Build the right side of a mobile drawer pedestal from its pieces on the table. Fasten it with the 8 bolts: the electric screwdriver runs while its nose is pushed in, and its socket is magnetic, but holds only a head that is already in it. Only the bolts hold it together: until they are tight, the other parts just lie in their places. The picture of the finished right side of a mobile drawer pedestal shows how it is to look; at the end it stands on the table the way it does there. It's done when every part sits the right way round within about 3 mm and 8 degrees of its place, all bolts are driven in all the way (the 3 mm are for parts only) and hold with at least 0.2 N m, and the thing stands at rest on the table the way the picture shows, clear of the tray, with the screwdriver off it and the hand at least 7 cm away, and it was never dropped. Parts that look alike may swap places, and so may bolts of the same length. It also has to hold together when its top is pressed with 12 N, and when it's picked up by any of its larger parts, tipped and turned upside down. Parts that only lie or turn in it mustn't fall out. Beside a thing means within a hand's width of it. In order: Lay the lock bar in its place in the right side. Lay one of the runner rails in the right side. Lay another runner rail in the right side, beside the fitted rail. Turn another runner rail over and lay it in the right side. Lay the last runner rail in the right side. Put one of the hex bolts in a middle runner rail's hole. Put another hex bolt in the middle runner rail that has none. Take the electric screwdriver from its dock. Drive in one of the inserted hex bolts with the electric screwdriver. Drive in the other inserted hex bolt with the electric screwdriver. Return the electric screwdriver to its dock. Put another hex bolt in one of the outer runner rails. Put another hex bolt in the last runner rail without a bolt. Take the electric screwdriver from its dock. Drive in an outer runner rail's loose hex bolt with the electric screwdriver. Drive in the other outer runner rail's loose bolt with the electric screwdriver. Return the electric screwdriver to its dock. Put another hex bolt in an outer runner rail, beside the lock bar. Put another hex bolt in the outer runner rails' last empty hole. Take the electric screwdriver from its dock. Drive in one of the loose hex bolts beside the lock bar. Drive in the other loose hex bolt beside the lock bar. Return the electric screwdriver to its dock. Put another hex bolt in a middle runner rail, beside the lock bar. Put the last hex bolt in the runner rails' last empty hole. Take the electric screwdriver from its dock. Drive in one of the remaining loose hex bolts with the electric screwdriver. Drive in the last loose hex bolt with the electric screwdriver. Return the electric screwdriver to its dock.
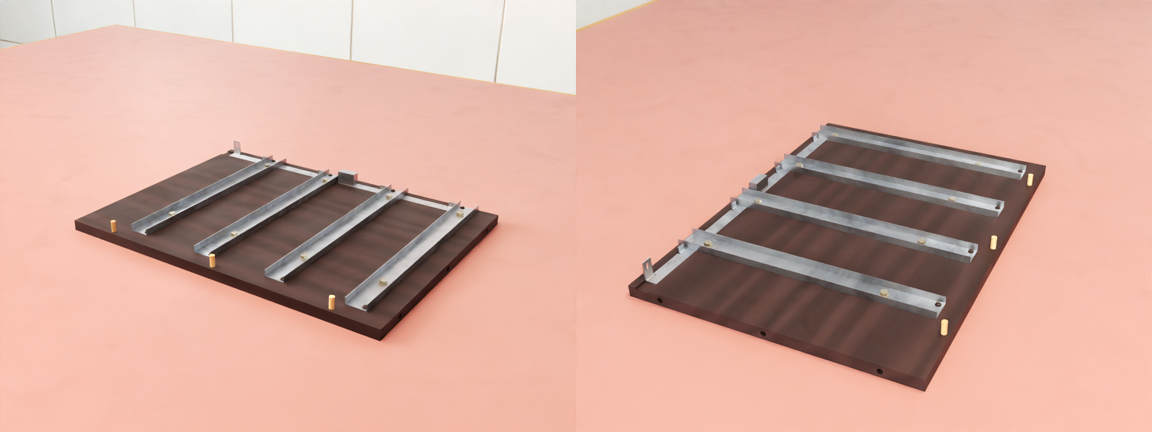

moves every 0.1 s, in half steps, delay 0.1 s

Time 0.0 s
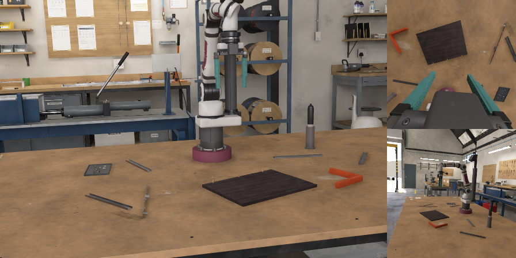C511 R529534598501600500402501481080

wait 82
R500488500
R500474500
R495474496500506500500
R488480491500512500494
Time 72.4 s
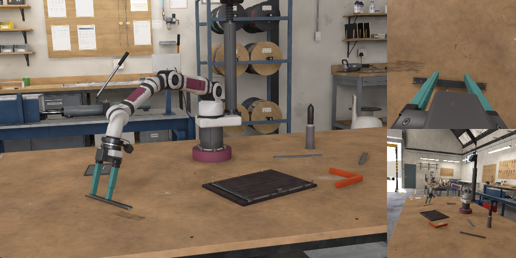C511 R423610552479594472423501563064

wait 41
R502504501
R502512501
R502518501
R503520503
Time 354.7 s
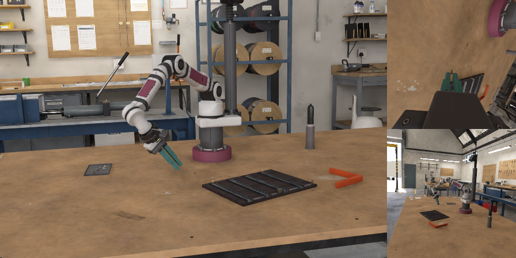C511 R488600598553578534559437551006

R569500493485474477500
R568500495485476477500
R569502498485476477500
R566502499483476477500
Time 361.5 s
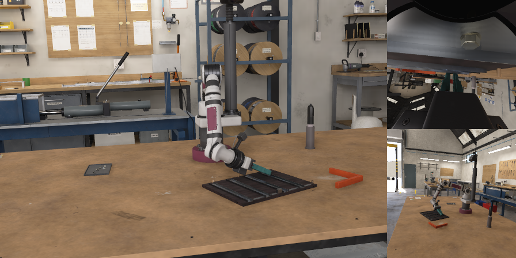C511 R563611610576545547448500585006

R500504500
hold
hold
hold
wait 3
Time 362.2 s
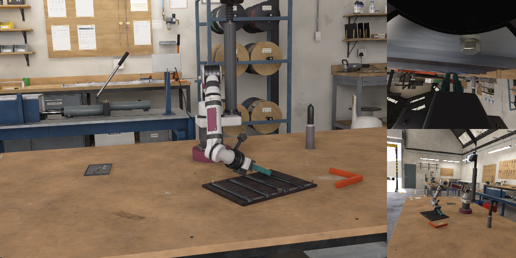C511 R563612610576545547448500585006

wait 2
R500500500
R500498500
R500496500498500499500
R500498500496500499500
R500502500
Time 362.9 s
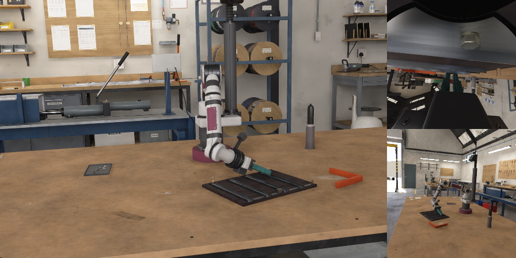C511 R563611610576545546448501585006

hold
R500502500
R500502500
R500502500
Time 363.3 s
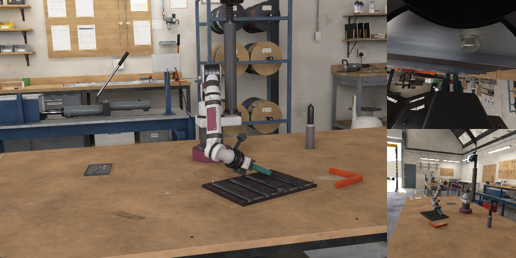C511 R563612610576545546448501585006

hold
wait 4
R500502500502500501500
R500502500504500501500
R501502498504500500500
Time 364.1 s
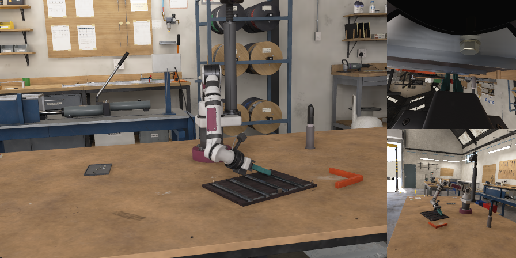C511 R563612610577544547448500585006

R501502498504500500500
R501502498504500501500
R500500500499500502515
R500500500497500501505
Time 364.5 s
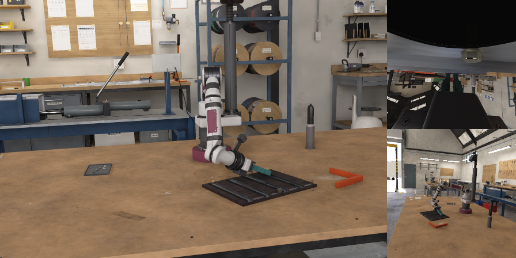C511 R563612610576543549447497585006

R500500500500500500500
hold
hold
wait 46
R500496500
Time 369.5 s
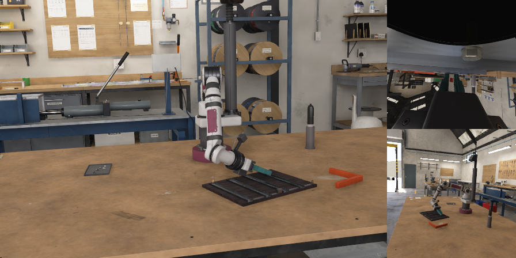C511 R563612610576543548447498585011

R500482500
R497470497498500499500
R486462493494498500500
R471466487489496500500
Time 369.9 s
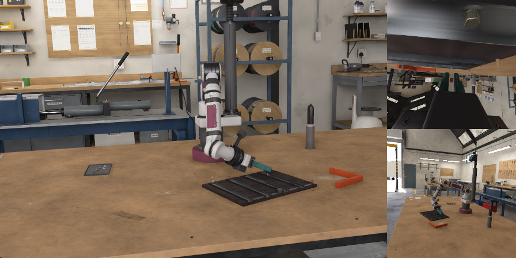C511 R562607609576544548447499585011

R450478479480492501500
R437486474474490501500
R431492474474488501500
R428494475474488501500
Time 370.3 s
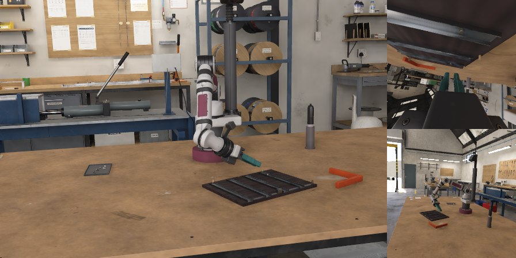C511 R551602604573552544443512581011

R427494477473488503500
R427496479473486503500
R423498482473484503500
R423498484473484503500
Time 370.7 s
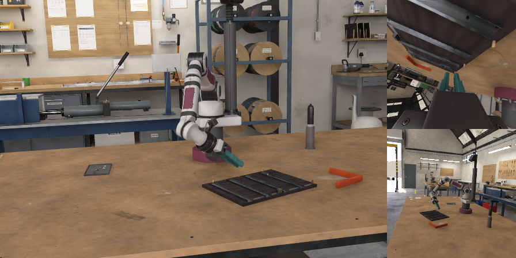C511 R534601599569561540435527571011

R424498487473484503500
R421498488473484505500
R421500490475484505500
R420500492475484505500
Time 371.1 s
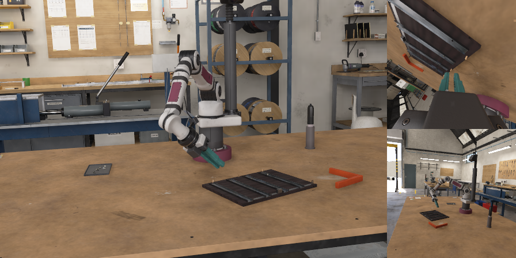C511 R517601595564569534428539557011

R419500495475482505500
R420500498476482506500
R419502500476482506500
R418502504476480506500
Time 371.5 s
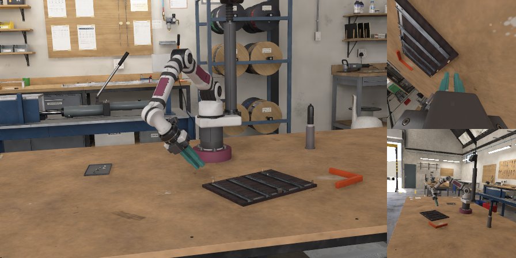C511 R497601594557578527419546537011

R417502505478480507500
R416502507478480509500
R415504511478480509500
R413504515478480509500
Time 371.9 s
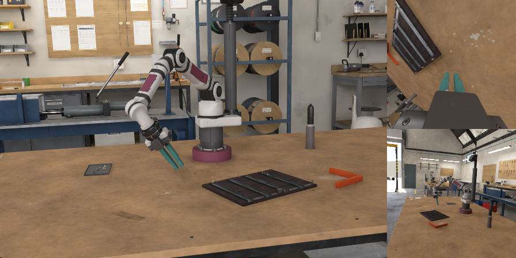C511 R479601595550584520413547517011

R413504517479480509500
R414506519479480509500
R414506524479478509500
R413506527481478510500
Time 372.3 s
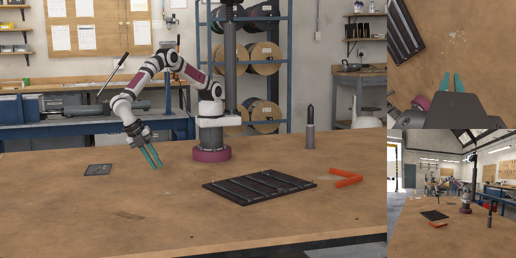C511 R463601598543589514410544498011

R412506531481478510500
R413508534481478512500
R413508538482478513500
R414508541482478513500
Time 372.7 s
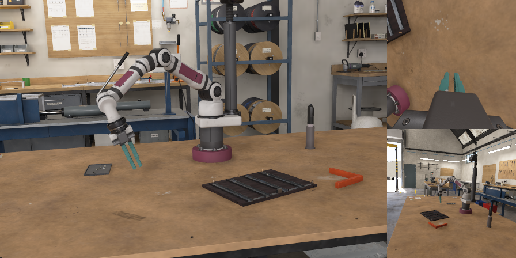C511 R444602604535593507409536478011

R413510545482476513500
R414510549484476513500
R414510553484478513500
R415510556484478513500
